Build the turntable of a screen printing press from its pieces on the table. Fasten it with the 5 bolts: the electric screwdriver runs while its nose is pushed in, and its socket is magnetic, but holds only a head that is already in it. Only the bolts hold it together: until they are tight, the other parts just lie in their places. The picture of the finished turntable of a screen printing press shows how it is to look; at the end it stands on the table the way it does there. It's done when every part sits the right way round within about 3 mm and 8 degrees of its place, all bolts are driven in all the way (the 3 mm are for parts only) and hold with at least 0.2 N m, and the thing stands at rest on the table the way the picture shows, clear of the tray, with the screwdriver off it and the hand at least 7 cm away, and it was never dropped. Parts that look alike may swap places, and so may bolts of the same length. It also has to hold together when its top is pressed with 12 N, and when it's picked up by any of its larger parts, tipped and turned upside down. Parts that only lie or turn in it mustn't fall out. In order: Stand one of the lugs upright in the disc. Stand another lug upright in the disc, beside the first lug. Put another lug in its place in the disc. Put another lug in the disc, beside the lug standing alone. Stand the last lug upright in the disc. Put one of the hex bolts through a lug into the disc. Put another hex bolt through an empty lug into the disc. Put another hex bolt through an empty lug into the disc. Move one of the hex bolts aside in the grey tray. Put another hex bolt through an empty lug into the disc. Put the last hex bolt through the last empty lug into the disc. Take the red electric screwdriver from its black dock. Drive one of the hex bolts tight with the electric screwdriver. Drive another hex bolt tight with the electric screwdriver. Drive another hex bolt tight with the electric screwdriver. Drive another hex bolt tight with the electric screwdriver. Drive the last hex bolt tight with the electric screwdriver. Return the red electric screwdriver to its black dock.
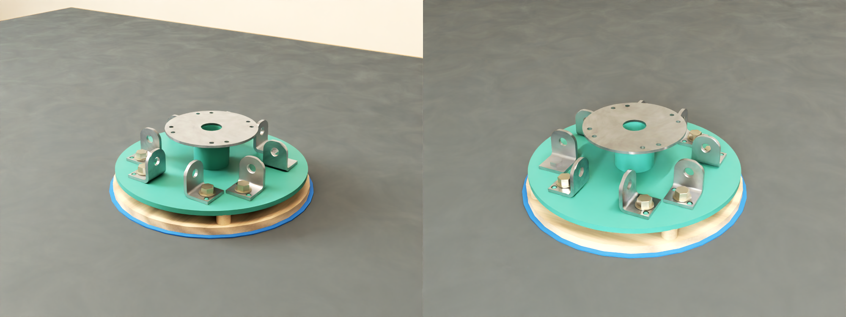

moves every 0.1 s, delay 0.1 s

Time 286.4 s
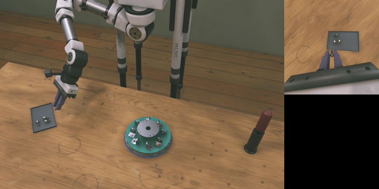C544 R409701434457583463435500576014e412626539

R549501478510468492500e490513479
R550500478510468493500
R550499479511468495500
R549499479512469497500
R550500479512469498500
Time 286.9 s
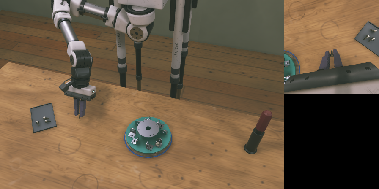C544 R435701423490593465404500527014e408628526

R551500478512468499500
R550499479512468501500
R548499479512469503500
R548500479512469504500
R549500479511469505500
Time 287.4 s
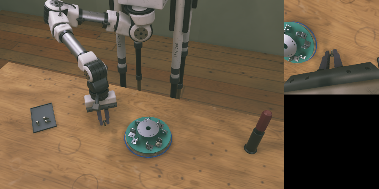C544 R462701412504599486404500470014e410627495

R548500478510469506500
R547499476510469507500
R547500477509469509500
R547500479507469510500
R544500481505472509500
